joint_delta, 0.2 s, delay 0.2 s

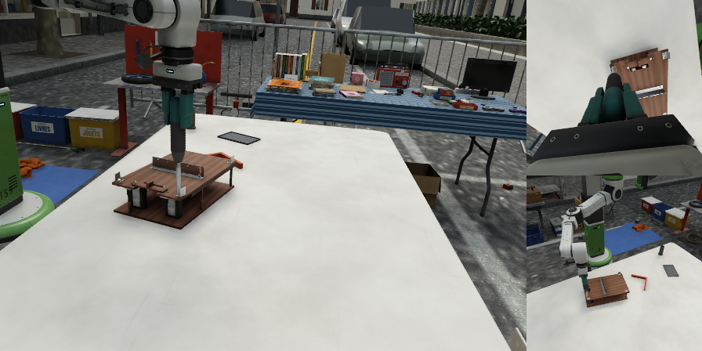R joints 77 79 -88 56 -100 85 88, 766 -435 1022, 0 1 -100, -95 32 0, 32. Torso joints 547. Base. Camera 1051 -1332 1266, -9 93 -36, 99 13 7

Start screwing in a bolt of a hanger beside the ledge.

R500487525506472512686468 T502
